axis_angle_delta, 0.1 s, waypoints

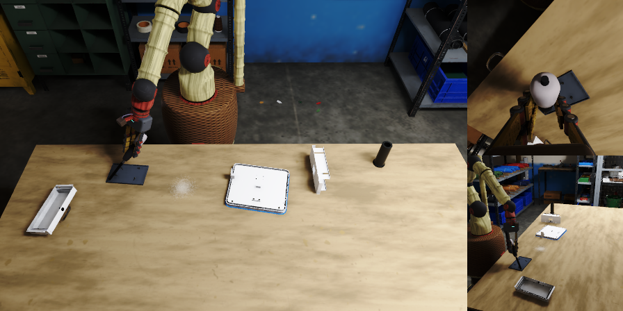R 417 -229 843, 17 -32 -93, 63 76 -15, 29. Base. Camera 1373 171 1893, -66 0 -75, 0 100 0

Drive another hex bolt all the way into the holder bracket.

position: 0.2 0.1 0.0; rotation: 0.52 -0.48 -0.71 0.7; gripper: 0.0
base: 0.0 -0.1 0.0
